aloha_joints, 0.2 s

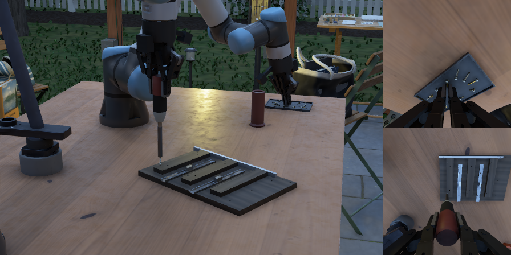R joints 48 3 105 109 90 -12, 289 38 980, 0 0 -100, 87 -50 0, 31. L joints -45 19 127 161 90 -1, 521 684 795, 18 18 -97, -69 72 0, 4. Camera 687 -1263 1324, -23 92 -31, 97 24 0
[-0.777, 0.326, 2.218, 2.802, 1.566, -0.013, 0.05, 0.843, 0.059, 1.840, 1.894, 1.573, -0.209, 0.37]

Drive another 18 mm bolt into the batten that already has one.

[-0.775, 0.336, 2.194, 2.752, 1.572, -0.012, 0.08, 0.843, 0.061, 1.843, 1.899, 1.573, -0.209, 0.12]
